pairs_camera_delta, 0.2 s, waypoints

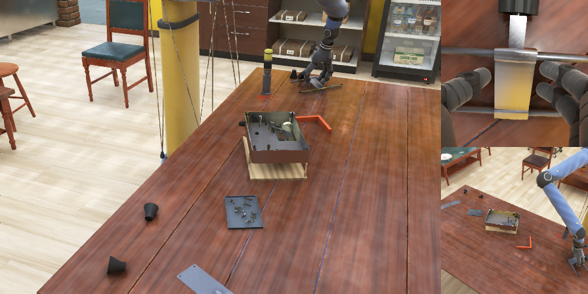R 460 -326 2086, -14 73 67, 89 -21 41, 60, tips 0 -42 177, 15 41 178, -15 41 178. Base. Camera 757, 1 -87 -48

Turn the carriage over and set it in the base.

grip=-9 thumb thumb_x=+0 thumb_y=+5 thumb_z=+0 index index_x=+0 index_y=-5 index_z=+0 middle middle_x=+0 middle_y=-5 middle_z=+0 | base forward=+0 left=+0 turn_left=+0.0
